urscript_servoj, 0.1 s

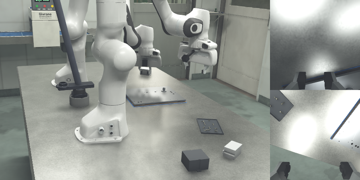R joints 7 -3 7 141 0 41 -10, 520 -246 213, 0 0 -100, -41 91 -1, 80. L joints 29 10 -6 152 5 18 82, 451 204 84, 0 -1 -100, 90 -43 0, 28. Camera -304 -1487 591, 36 88 -32, 93 -37 3
servoj([0.1279, -0.0447, 0.1164, 2.4622, -0.0013, 0.7213, -0.1732]) # right
rq_move(0) # right
servoj([0.5045, 0.1749, -0.1113, 2.6534, 0.0887, 0.3149, 1.4386]) # left
rq_move(164) # left

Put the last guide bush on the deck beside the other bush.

servoj([0.1279, -0.0450, 0.1165, 2.4622, -0.0020, 0.7217, -0.1723]) # right
servoj([0.4308, 0.1236, -0.1419, 2.7335, 0.0909, 0.2872, 1.3134]) # left
